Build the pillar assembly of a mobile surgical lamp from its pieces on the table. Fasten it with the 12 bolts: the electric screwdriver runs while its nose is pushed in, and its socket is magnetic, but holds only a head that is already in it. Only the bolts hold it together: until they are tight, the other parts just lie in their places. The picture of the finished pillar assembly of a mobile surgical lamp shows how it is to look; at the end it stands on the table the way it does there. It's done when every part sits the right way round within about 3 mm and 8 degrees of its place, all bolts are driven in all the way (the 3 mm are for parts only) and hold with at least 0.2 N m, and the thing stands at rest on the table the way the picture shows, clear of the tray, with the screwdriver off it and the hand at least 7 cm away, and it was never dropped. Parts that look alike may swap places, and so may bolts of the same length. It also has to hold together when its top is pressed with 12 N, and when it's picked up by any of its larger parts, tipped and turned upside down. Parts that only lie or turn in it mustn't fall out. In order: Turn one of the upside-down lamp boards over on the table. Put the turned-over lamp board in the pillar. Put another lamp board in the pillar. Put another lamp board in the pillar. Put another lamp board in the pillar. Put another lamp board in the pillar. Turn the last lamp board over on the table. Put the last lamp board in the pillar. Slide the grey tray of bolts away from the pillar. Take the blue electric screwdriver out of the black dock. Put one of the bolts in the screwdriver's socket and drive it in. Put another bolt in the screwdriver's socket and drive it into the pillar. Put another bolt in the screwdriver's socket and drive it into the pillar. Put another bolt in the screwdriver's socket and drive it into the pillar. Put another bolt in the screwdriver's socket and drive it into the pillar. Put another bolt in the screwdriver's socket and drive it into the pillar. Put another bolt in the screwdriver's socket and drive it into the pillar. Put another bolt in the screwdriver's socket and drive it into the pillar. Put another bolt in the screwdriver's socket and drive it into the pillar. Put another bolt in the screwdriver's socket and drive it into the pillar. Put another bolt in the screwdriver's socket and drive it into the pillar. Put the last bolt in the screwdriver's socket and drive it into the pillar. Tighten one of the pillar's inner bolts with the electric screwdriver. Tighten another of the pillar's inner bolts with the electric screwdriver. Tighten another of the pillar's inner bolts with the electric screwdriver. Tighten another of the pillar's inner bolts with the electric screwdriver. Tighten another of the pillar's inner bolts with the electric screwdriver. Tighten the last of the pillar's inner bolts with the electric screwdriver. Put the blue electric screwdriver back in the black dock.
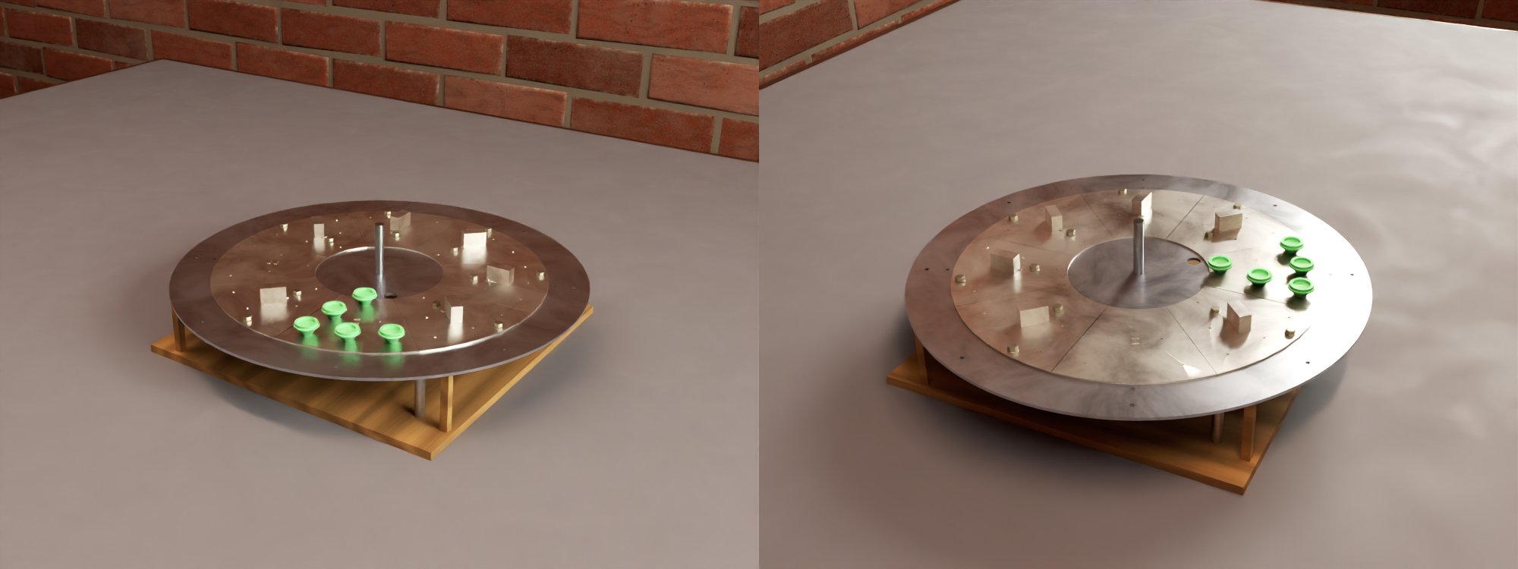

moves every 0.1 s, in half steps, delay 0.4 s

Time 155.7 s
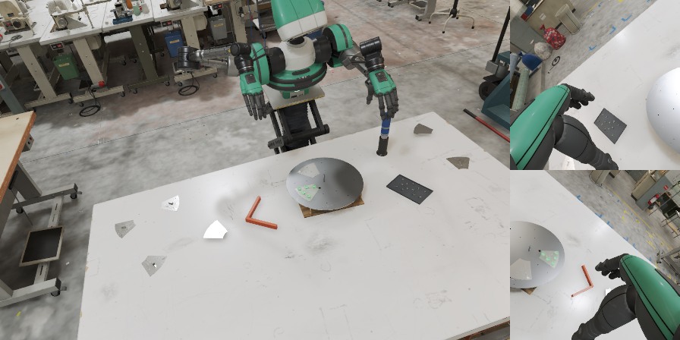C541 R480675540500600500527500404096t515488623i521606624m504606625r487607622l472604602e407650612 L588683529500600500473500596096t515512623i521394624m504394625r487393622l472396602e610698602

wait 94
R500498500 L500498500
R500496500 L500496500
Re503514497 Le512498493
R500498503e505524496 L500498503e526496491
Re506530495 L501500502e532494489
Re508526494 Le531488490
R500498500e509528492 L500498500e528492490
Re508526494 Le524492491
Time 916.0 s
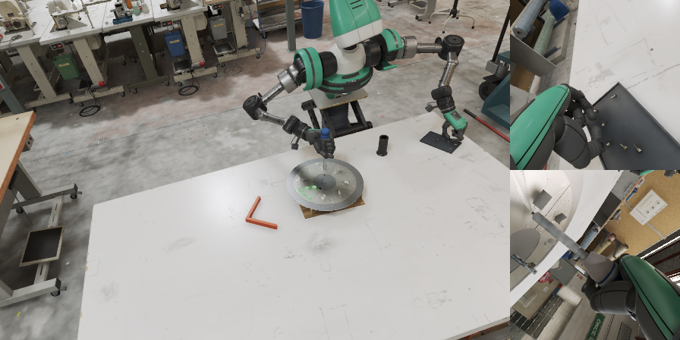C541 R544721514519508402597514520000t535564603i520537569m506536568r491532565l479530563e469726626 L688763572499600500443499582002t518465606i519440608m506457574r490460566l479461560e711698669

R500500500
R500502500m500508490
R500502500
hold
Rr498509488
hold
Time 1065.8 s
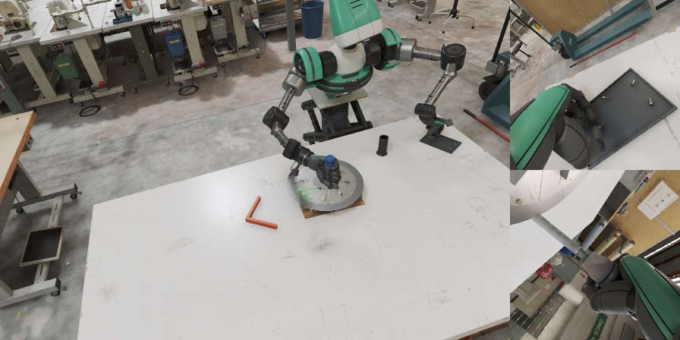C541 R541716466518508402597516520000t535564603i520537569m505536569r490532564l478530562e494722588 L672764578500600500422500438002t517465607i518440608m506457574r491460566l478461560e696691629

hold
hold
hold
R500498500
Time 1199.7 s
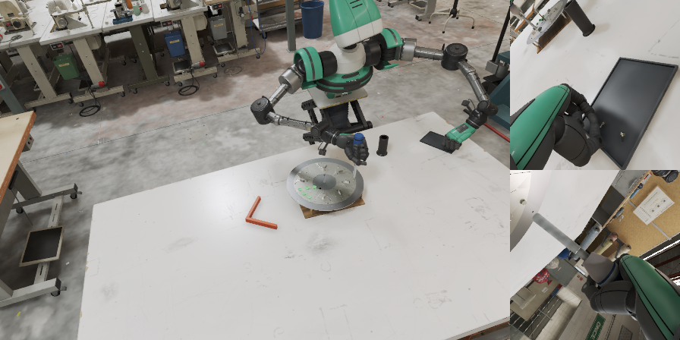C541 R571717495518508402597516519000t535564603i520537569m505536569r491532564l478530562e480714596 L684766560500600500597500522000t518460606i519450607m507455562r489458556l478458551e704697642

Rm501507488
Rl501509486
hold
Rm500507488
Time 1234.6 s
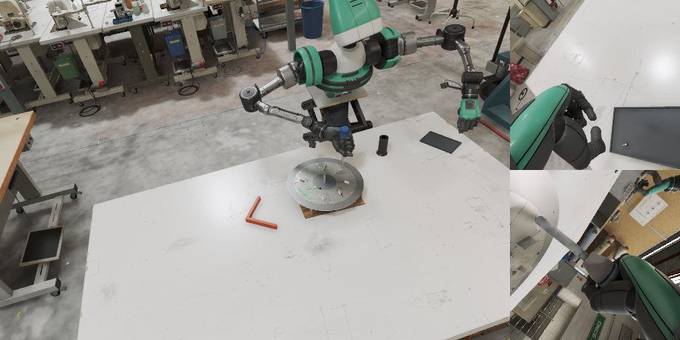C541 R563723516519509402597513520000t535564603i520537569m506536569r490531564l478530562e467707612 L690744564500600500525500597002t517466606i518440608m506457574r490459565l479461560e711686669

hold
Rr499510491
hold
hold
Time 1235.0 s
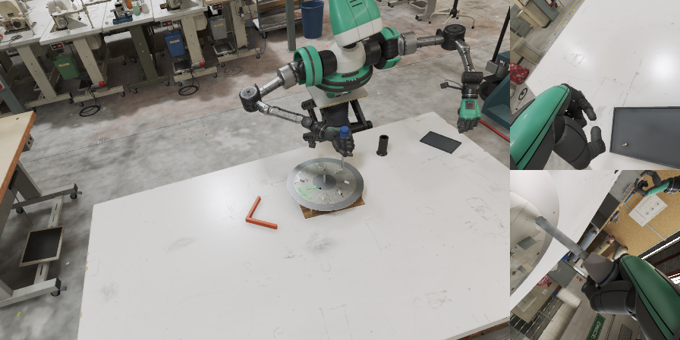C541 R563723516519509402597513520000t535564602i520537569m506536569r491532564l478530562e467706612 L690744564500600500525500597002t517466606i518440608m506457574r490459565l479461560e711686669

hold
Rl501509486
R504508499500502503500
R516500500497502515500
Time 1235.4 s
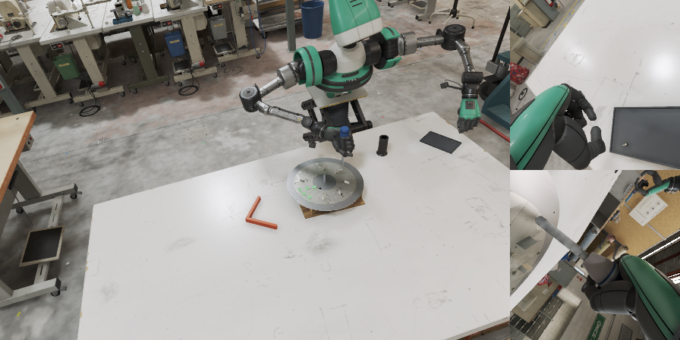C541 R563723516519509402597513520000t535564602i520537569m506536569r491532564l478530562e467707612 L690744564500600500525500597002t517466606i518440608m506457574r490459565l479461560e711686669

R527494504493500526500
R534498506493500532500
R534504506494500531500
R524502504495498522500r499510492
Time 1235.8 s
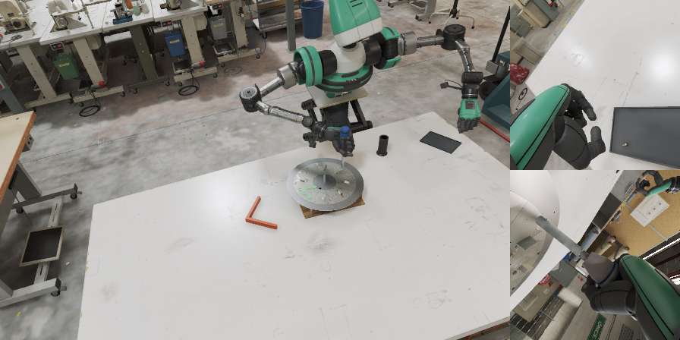C541 R564723516518509402597515519000t535564602i520537569m506536569r491531564l479530562e467707612 L690744564500600500525500597002t517466606i518440608m506457574r490459565l479461560e711686669

R513500503497498513500m499507488
R504496502498500504500l500509487
R497490500499500498500
R483482496503500485500
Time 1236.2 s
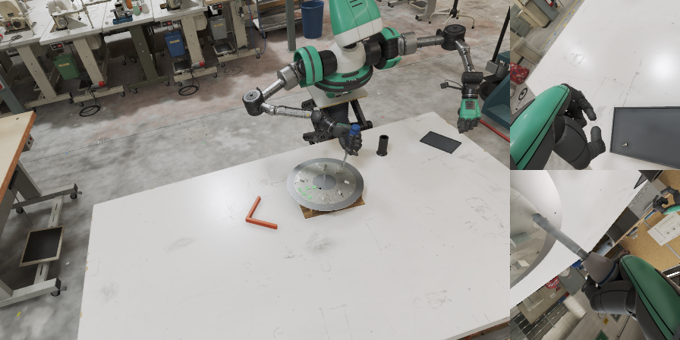C541 R571723518516509402591538519000t535564602i520537569m506536569r491531564l479530562e472709605 L690744564500600500525500597002t517466606i518440608m506457574r490459565l479461560e711686669

R471472493504500473500i500506487
R462470495506500469500
R466474497507500471500
R480486498506500482500
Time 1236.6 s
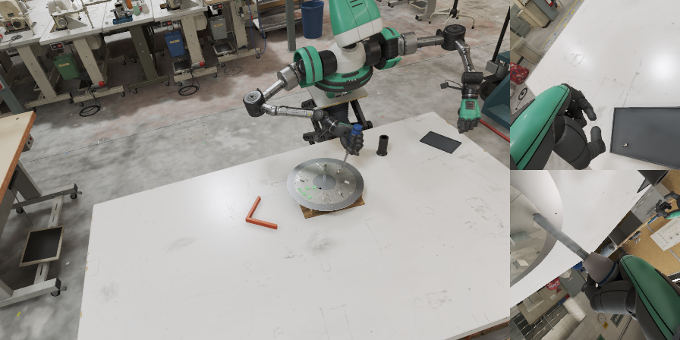C541 R571723518517508402591538518000t535564602i520537569m505536569r491532564l479530562e472709605 L690744563500600500525500597002t517466606i518440608m506457574r490459565l479461560e711686669

Rm500507488
Ri501506487
R500498503
hold
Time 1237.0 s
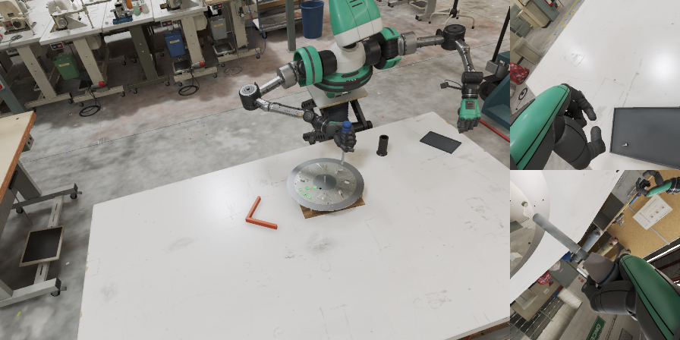C541 R564717516518508402597517519000t535564603i520537569m505536569r491532564l478530562e467703611 L690744564500600500525500597002t517466606i518440608m506457574r490459565l479461560e711685669

hold
hold
hold
Rm501507488
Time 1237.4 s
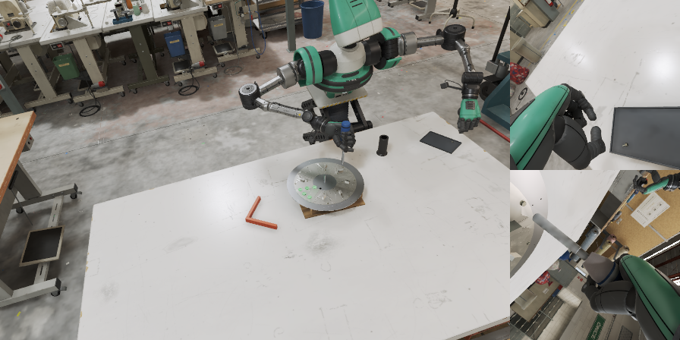C541 R563717516518509402597516519000t535564603i520537569m505536569r491532564l478530562e467702611 L690744563500600500525500597002t517466606i518440608m506457574r490459565l479461560e711686669

hold
hold
hold
Rr499510491
hold
Rm500507488
hold
hold
hold
hold
Rm499507488
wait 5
Rl501510488
Rm500507488
Rr498510492
hold
Rl500509487
hold
Ri501506486
hold
hold
hold
hold
Rm501507488r499510491l500509487
hold
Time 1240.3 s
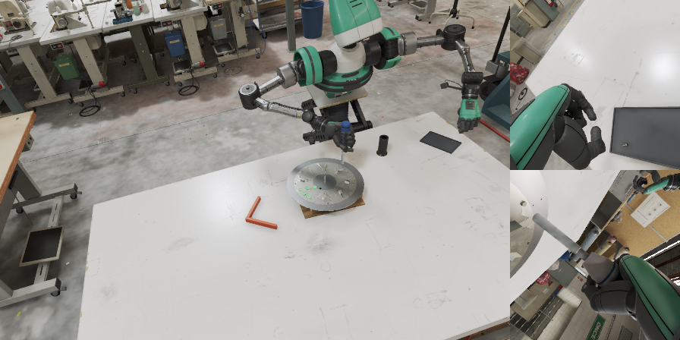C541 R563717516518509402597516519000t535564603i520537569m506536569r491532564l478530562e467702611 L690744563500600500525500597002t517466606i518440608m506457574r490459565l479461560e711686669

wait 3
Ri501506487
Rm500507488
hold
L501500502500498500500t500498500i500503499
L502508506500488500500t500496500i500505499
L505520512500476500500i501505500
L508532516500462500500t500497500i500505500
Rm499507488 L508538519500454500500i500505500
L509542521499448498500t500498500
L509544521499444498500t500497500i500502500
L508542519500448500500t500496500
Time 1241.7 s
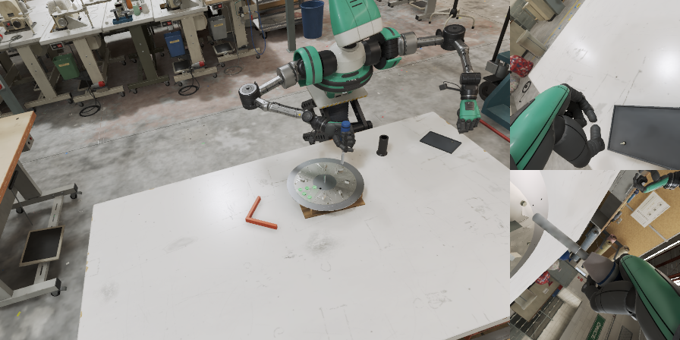C541 R563717516518509402597516519000t535564603i520537569m506536569r491532564l478530562e467702611 L691747565500600501513499599000t517462606i519445608m506457574r490459565l479461560e711687671

L507538518500454500500t500500499i500502499
L506534513500466500500t501497498i501504497m500500499r500500499l500500499
L504528507500480500500t501495497i501507496m500500497r500500497l500500497
Rm500507488 L501516504500490500500t501494497i501507496m500500497l501500497
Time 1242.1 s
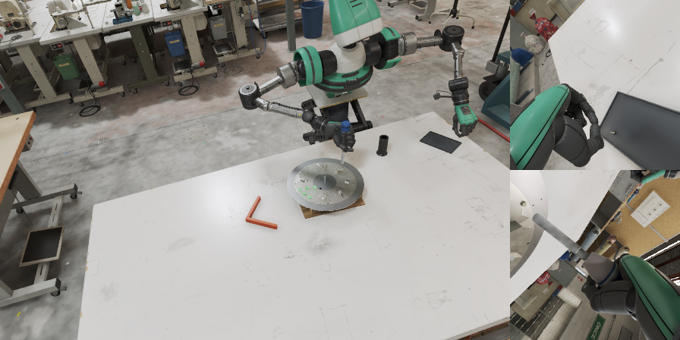C541 R563717516518509402597516519000t535564603i520537569m505536569r491532564l478530562e467702611 L693755569500600500479500598000t517461607i519448608m506457574r490459565l479461560e711689673

Lm500500497r500500497l501499497
L500500500m500500497r500500497l501499498
Lm500500497l500500498
Rr499510492 Lm500500497r500500497l500500498
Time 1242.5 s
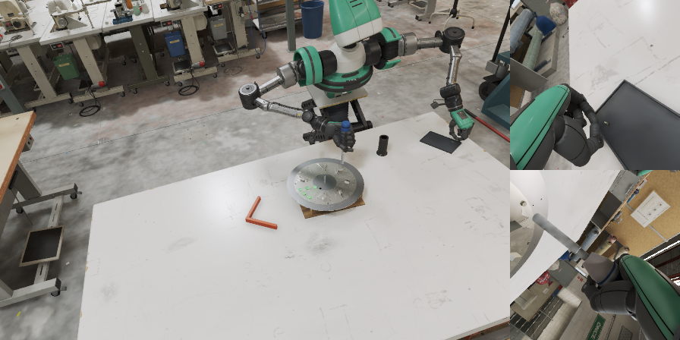C541 R563717516518509402597516519000t535564603i520537569m505536569r491532564l478530562e467702611 L694763572499600500455500589000t517460606i519449608m506457573r490459564l479461558e711690671

Lm500500497l500500498
L498502501m500500497r500499497l500499498
L496508501m500500497l500499498
Rm501507488 L493510498m500499498
L489508496m500499498r499499499l500499499e499492486
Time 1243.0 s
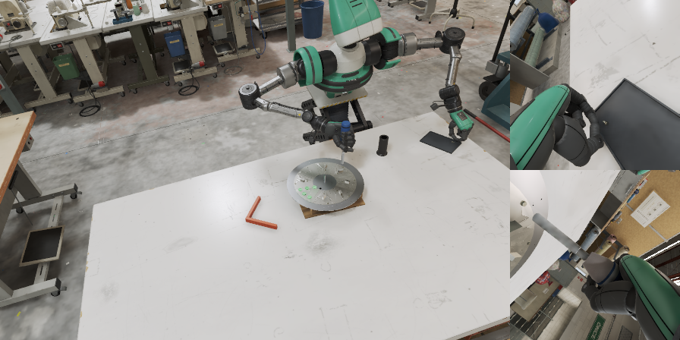C541 R563717516518509402597516519000t535564603i520537569m505536569r491532564l478530562e467702611 L694764572499600500453500589000t517460606i519450607m507457567r490459559l479460554e711690671

L485504494m500499499l500499499
L484500493m500499499r500499499
L485502494r500499499
Rm500507488 L486500493
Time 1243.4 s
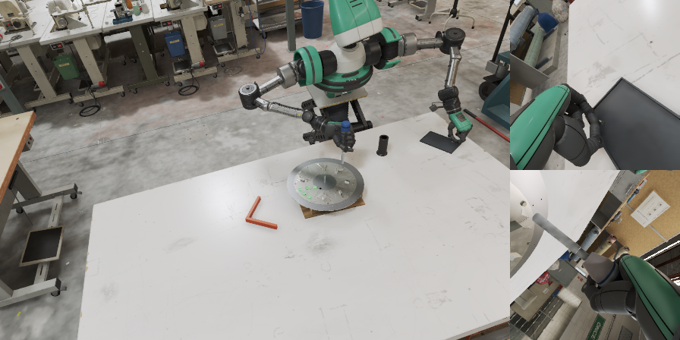C541 R563717516518509402597516519000t535564603i520537569m506536569r491532564l478530562e467702611 L693766571499600500453500589000t517460606i519450607m507456564r490458557l479459552e711690670

L491500495
hold
hold
hold
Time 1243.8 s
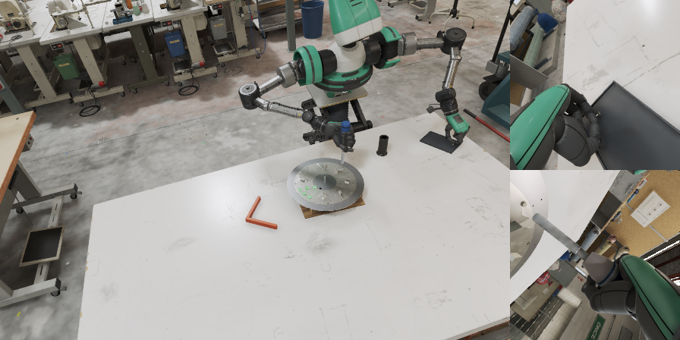C541 R563717516518509402597516519000t535564603i520537569m506536569r491532564l478530562e467702611 L690766570499600500453500589000t517460606i519450607m507455563r490457556l478458551e711689667

hold
Rm499507488
L501496502i501505497
Rl499509486 L503486503t500497498i500501498m500500502r500501502l500501501
L508476504t500502500i499495500m500501507r500501504l501502505
L515474509t500506500i499491500m500501507r500502508l500501505
L520478512i499493501l500501504
Rm500507488l500509487 L520482512m500500502r500500504
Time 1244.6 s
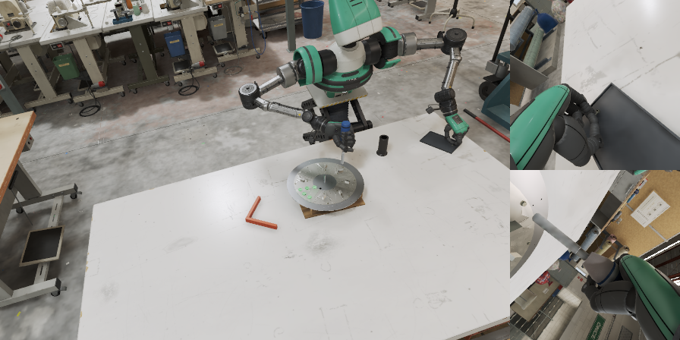C541 R563717516518509402597516519000t535564603i520537569m505536569r491532564l478530562e467702611 L689766569499600500453500589000t517460606i519450607m507455563r490457556l478458551e711689666

L516486507m500500502r500500502l500500502
Rr499510491 L508492504r500500502
Lm499500502l500500502
Lm499500502
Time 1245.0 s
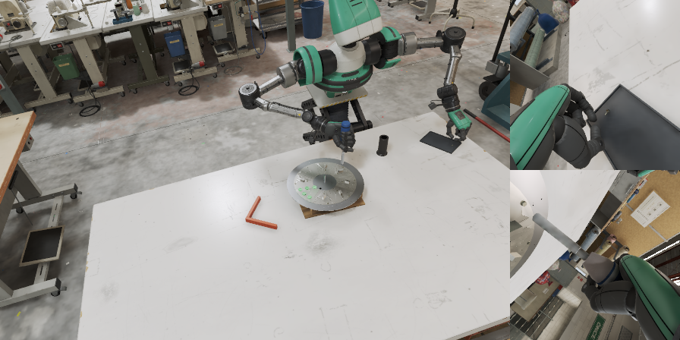C541 R563717516518509402597516519000t535564603i520537569m505536569r491532564l478530562e467702611 L692761571500600500453500589001t517465606i518441608m507456570r490460564l478460556e711689671

Lm500500502l501501501
hold
Lm500500501
Rl501509486
hold
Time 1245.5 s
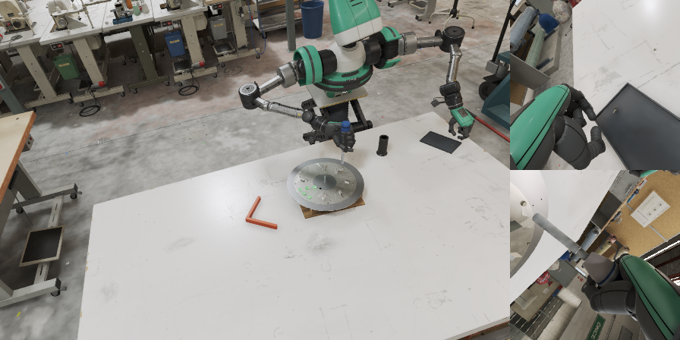C541 R563717516518509402597516519000t535564603i520537569m505536569r491531564l478530562e467702611 L694760572499600500454500589003t517466606i518440608m506456573r490459566l478460559e711689672

Ri501507487
hold
hold
Rm501507488
hold
Rl500509487
hold
Rm500507488
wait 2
Rr498510492
Lt500499500i500502499
L499500498500510500500t500495501i501505500
Rm499507488 L498502494500524500500t500496500i501505500
L497502490500538500500t500497500i500505500
L496504485500550500500t500498500i500505500
L494504484500558500500
L494504484500562500500t500497500
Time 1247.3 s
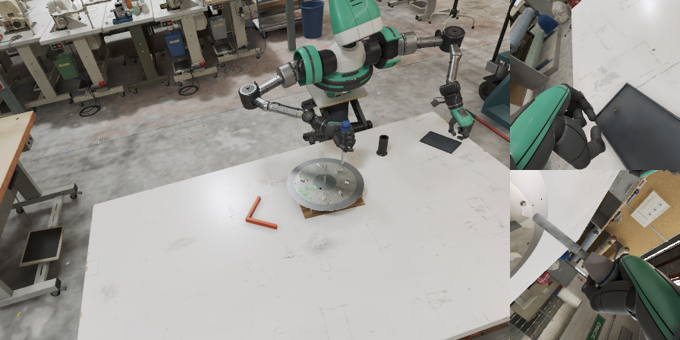C541 R563717516518509402597516519000t535564603i520537569m506536569r491531564l478530562e467702611 L694760571500600500458500591000t517463607i519444608m506456574r490459566l479461559e711689672

Rm500507488r499510492 L494504484500562500500t500496500i500501499
L494504484498562501500t501498498i501503497e498492473
L494504484498564501500t501496497i501506496m500500497r500500497l500500498
L494502484500564500500t501494496i502507496l501500497
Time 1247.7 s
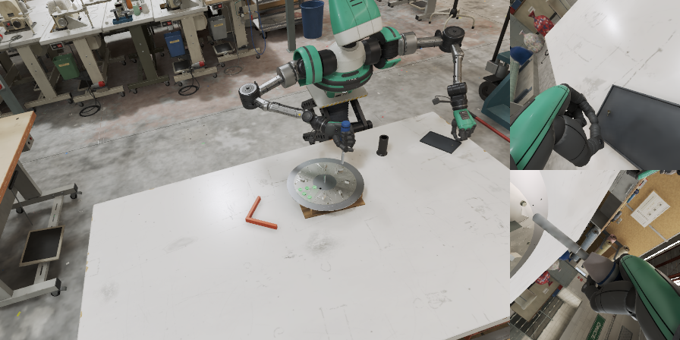C541 R563717516518509402597516519000t535564603i520537569m505536569r491531564l478530562e467702611 L692761568500600501495499600000t517461607i519448609m506456574r490459566l479461559e711689671

L494504487500560500500i501506497m500500497r500500497
Rl501510487 L494504487498554501500m500500497r500500497l501499497
L494508489498544501500m500500497r500500497
L495514494498530501500m500500497r500500497l500500498
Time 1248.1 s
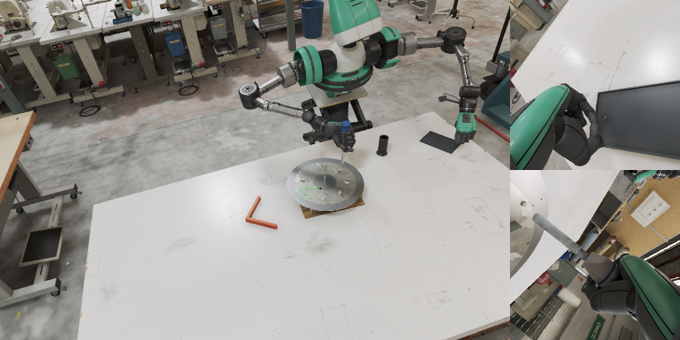C541 R563717516518509402597516519000t535564603i520537569m505536569r491532564l478530562e467702611 L691762564500600501540499591000t518460606i519449607m506456572r490459564l479461558e710689664

L497512497500516500500m500500497r500500497l500500498
Lm500500497l500500498
Rl500509487 Lm500500497r500499497l500499498
Lm500500497
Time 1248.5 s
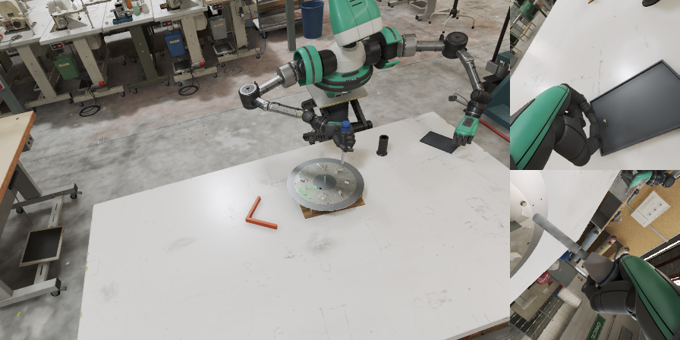C541 R563717516518509402597516519000t535564603i520537569m505536569r491532564l479530562e467702611 L690764561500600500570500571000t517460606i519449607m506456568r490460561l479460555e709691656

Lm500499498l500499499
Lr499499499l500499499
Rm501507488 L501502502
L500506503r500498499
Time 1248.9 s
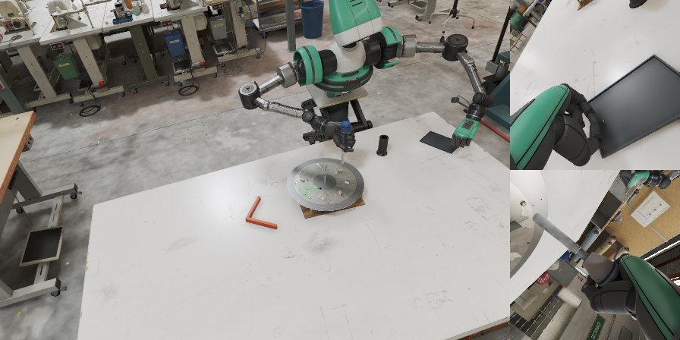C541 R563717516518509402597516519000t535564603i520537569m505536569r491532564l479530562e467702611 L690765561500600501573500568000t517460606i519449607m506456564r490459557l479460552e709692655

L497508505
L492504509
Rm500507488 L489500512
L489500512
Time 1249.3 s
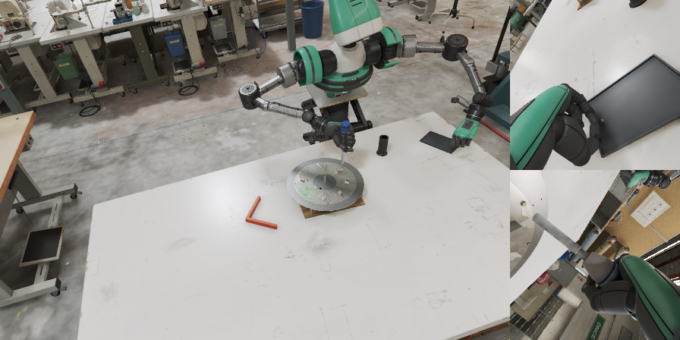C541 R563717516518509402597516519000t535564603i520537569m506536569r491532564l479530562e467702611 L690766561500600501573500568000t517460606i519449607m506455563r490458556l478458551e709692655

L490500513
Rl500509488 L490500513
Rr499510491 L492500509
Le501492502
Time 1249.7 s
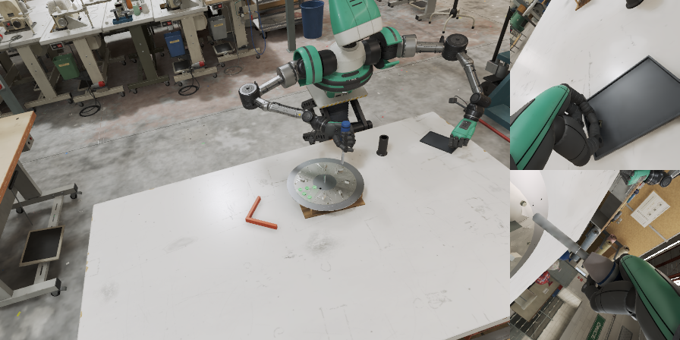C541 R563717516518509402597516519000t535564603i520537569m506536569r491532564l479530562e467702611 L688766563500600500573500568000t517460606i519449607m506455563r490457556l478458551e709692656

Ri500507488
Rm499507488
hold
hold
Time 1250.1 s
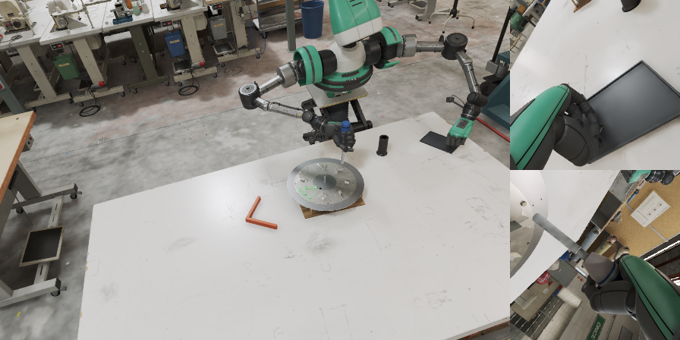C541 R563717516518509402597516519000t535564603i520537569m506536569r491532564l478530562e467702611 L686766565500600500573500568000t517460606i519449607m506455563r490457556l478458551e710691658

L500496500t501495497
L502484499t501498498i501501498m500500502r500501502l500501501
Ri501506487m500507488 L506474495t500503500i499495500m500501507r500502506l500501503
Rl500509487 L512474490t500506500i499491500m500500508r500504507l500501505
L516478484i499493501m500500506r500501507l500501504
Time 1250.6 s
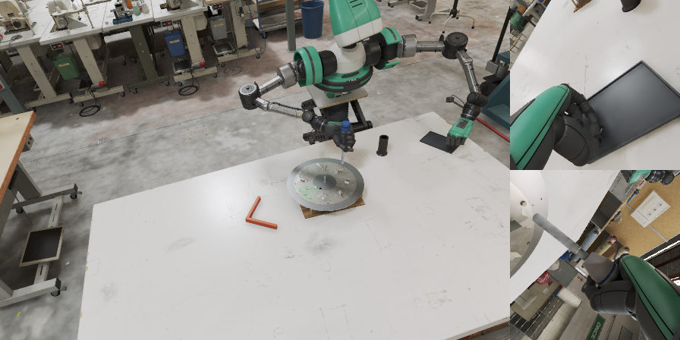C541 R563717516518509402597516519000t535564602i519538569m505536569r491532564l478530562e467702611 L686766565500600500573500568000t517460606i519450607m506455563r490457556l478458551e710691658

L514484483m500500502r500500504
L510488487m500500502r500500502l500500502
L505494493m500500502r500500501
Ll501500502
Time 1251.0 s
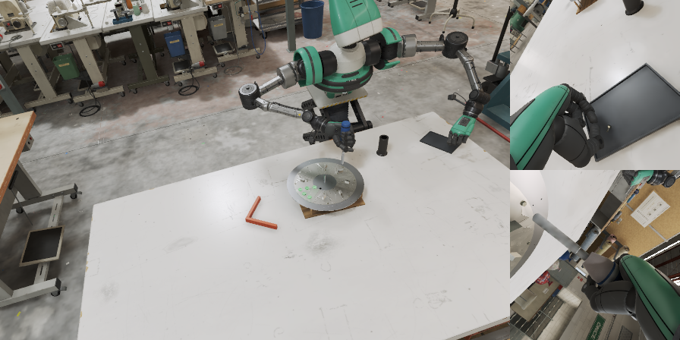C541 R563717516518509402597516519000t535564602i520537569m505536569r491532564l478530562e467702611 L688762563500600500573500568000t518464606i519443607m506456570r490460562l478460555e709690657

Lm500500502
Ri501506487
Rm501507488 Ll500500501
Rr499510492
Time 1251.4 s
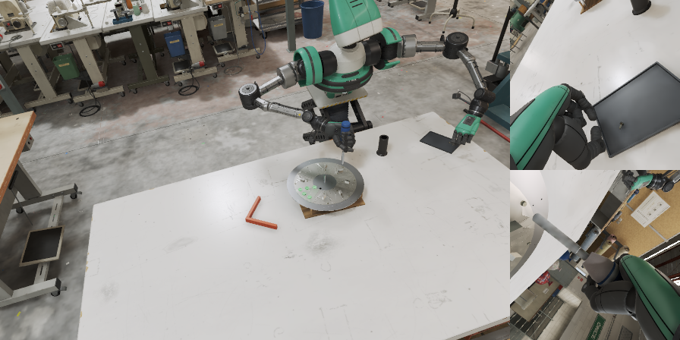C541 R563717516518509402597516519000t535564602i520537569m505536569r491532564l478530562e467702611 L690760561500600501573500568002t518466606i519441608m506456573r490460566l478460558e709690656

L501498502l500501501
hold
Rm500507488
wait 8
Rm499507488 L498500501499508498500
L497500503497522500500
L497500505500536500500
L496502508500548500500
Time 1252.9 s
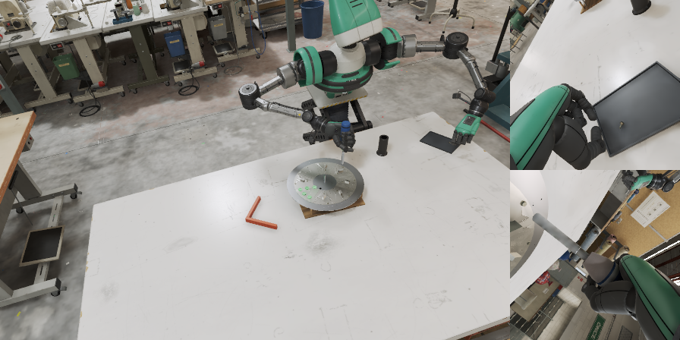C541 R563717516518509402597516519000t535564602i520537569m506536569r491532564l478530562e467702611 L690760561500600501573500568003t517466606i519441608m506456574r490460566l479461560e709690656

L495502507500554500500e484502456
L495502507500558500500
Rm500507488 L494500508502560499500
Rr498510491 L494502508503562500500
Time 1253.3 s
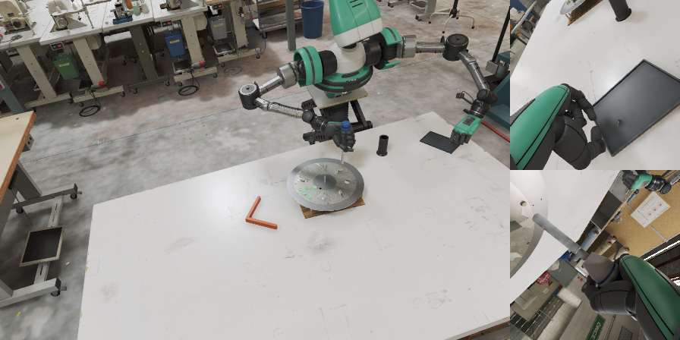C541 R563717516518509402597516519000t535564602i520537569m505536569r491532564l478530562e467702611 L690760562500600500585500553003t517466606i519441608m506456574r490460566l479461560e708691653

L495502507500562500500
L495502507500560500500e472502450
Rr499510491 L495502509502560499500
L494500508502560499500
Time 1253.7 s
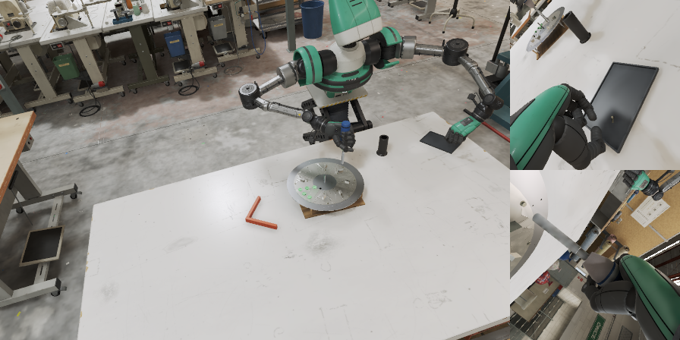C541 R563717516518509402597516519000t535564602i520537569m505536569r491532564l478530562e467702611 L688760563500600500599500511003t517466606i519441608m506456574r490460566l479461560e705692644

Rl500509486 L494502508502560499500
L495502509502562499500
L495502509500562500500e476494468
Ri502506487 L494502508500560500500
